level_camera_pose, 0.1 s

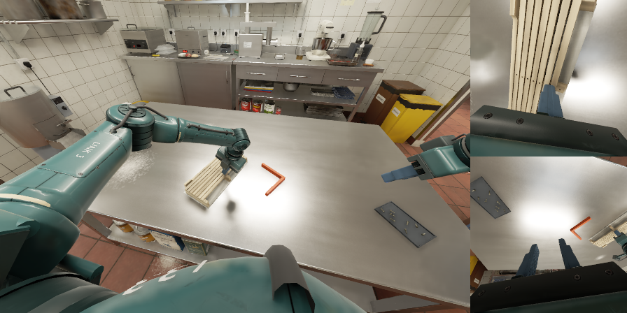R 389 285 248, -8 91 42, -98 0 -19, 40. L -44 504 465, -28 94 19, 79 34 -52, 0. Base. Head 14 42. Camera 566, 0 67 74, 100 0 0
R597571312492591542402500481040 L489626366472594519579534448000 B500500500 E500500

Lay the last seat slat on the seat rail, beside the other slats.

L489624366472594519579534448000 E499500
